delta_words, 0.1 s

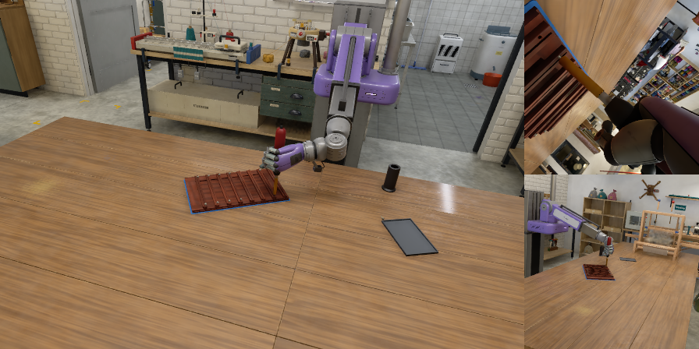R 22 526 976, -85 9 52, -50 18 -85, 0, tips 36 64 102, 19 31 74, 5 29 74, -8 26 68, -20 28 65. Base. Camera 663, 3 52 86, 100 -5 0

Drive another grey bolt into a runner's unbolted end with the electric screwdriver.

R down 2 tipaway 0t499502499i500499497m500500500r500500498l502501485 B500500500
